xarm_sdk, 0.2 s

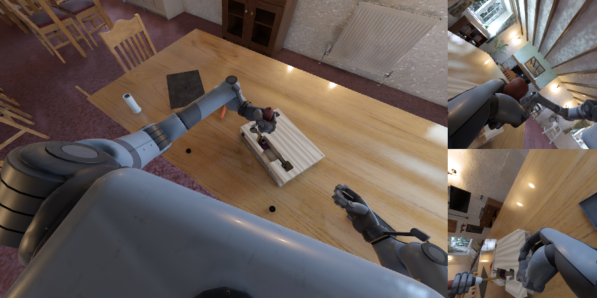R 359 -287 121, 36 93 1, 77 -29 -57, 0, tips 18 39 107, 24 50 109, 6 43 72, -13 41 64. L 434 -17 215, -91 -42 4, -42 91 -3, 0, tips 38 -59 105, 24 -37 71, 6 -35 70, -12 -32 65. Base. Head 21 62. Camera 110 23 648, 44 17 -88, 36 -93 0
right.set_servo_cartesian([358.9, -287.0, 121.2, -89.3, -55.5, -21.5])
right.set_gripper_position(0)
right.move_thumb(17.6, 39.2, 107.4)
right.move_index(24.2, 50.0, 108.7)
right.move_middle(5.6, 43.5, 72.4)
right.move_ring(-13.2, 40.6, 64.2)
left.set_servo_cartesian([433.8, -17.4, 215.4, -35.2, -87.2, 60.1])
left.set_gripper_position(0)
left.move_thumb(38.3, -59.0, 104.6)
left.move_index(24.0, -36.5, 70.8)
left.move_middle(5.6, -35.4, 69.8)
left.move_ring(-12.4, -31.6, 65.1)
base.move(0.0, 0.0, 0.0)
head.move(21.0, 62.2)

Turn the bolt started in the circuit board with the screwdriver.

right.set_servo_cartesian([358.9, -286.9, 121.2, -89.3, -55.5, -21.5])
right.move_thumb(17.8, 39.6, 107.2)
right.move_index(24.2, 49.6, 108.4)
right.move_middle(5.6, 43.5, 71.8)
right.move_ring(-13.2, 40.6, 64.3)
left.set_servo_cartesian([433.1, -17.8, 212.3, -39.4, -87.7, 64.4])
left.move_thumb(36.5, -64.4, 101.9)
left.move_index(25.0, -43.5, 55.8)
left.move_middle(6.6, -45.5, 56.9)
left.move_ring(-13.4, -42.9, 51.4)
